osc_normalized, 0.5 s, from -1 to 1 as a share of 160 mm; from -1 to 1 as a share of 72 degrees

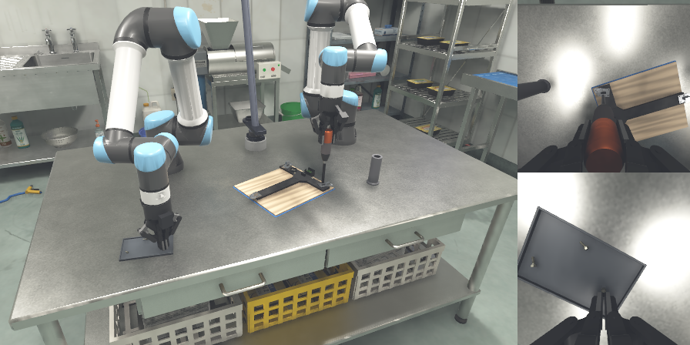R 585 -494 28, 0 0 -100, -33 94 0, 3. L 439 107 208, 1 0 -100, 0 -100 0, 35. Camera 1451 -522 700, -82 31 -48, 35 94 0

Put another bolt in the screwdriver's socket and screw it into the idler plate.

[0.000, 0.000, 0.000, 0.000, 0.000, 0.000, 0.92, 0.000, 0.000, 0.000, 0.000, 0.000, 0.000, 0.99]
